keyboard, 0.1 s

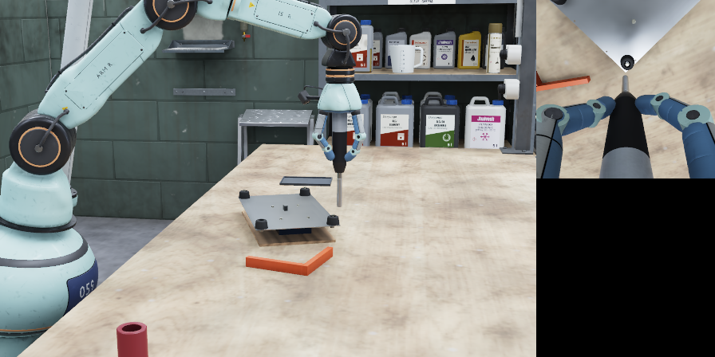R 147 288 1573, 0 100 -2, 91 1 40, 24, tips 0 -20 146, 18 9 146, -17 11 147. Base. Camera 1244, 0 21 98, 100 1 0

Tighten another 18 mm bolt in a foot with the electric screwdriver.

> a1 f2 w2 x15
